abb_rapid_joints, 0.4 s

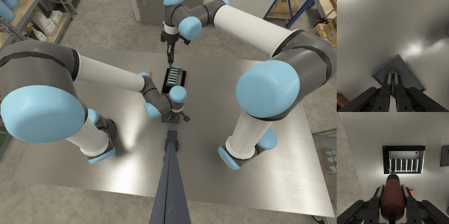R joints 35 20 85 105 90 -49, 494 50 228, 0 2 -100, -100 10 0, 37. L joints 56 11 130 141 90 109, 188 -5 31, 0 2 -100, -80 60 1, 4. Camera -104 5 838, 36 4 -93, 10 -100 0
T_ROB_R: MoveAbsJ [35.0,19.7,84.5,104.7,89.6,-49.4], vmax, fine, tool0;
T_ROB_R: g_MoveTo 36.8;
T_ROB_L: MoveAbsJ [55.9,11.5,130.2,141.0,90.3,109.4], vmax, fine, tool0;
T_ROB_L: g_MoveTo 4.0;

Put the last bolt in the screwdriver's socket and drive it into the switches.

T_ROB_R: MoveAbsJ [35.0,19.6,84.2,104.5,89.6,-49.4], vmax, fine, tool0;
T_ROB_R: g_MoveTo 26.7;
T_ROB_L: MoveAbsJ [50.7,2.8,130.3,134.4,86.8,105.9], vmax, fine, tool0;
T_ROB_L: g_MoveTo 0.0;
